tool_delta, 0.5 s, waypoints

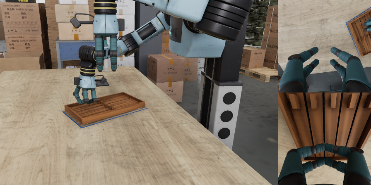R -228 372 906, -14 98 -11, 62 0 -78, 0, tips 19 -4 109, 19 5 109, -19 5 108, -19 -5 108. L -87 135 637, 0 100 0, -10 0 99, 29, tips 19 22 130, 19 -23 131, -19 -23 131, -19 23 131. Base. Camera 411, 1 32 95, 100 -2 0

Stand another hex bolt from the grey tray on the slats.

R504500515501500500500t500509492i500486488m500487489r500513489 L500500500500500500500t500501500i500501500m500500500r500500500 B500500500
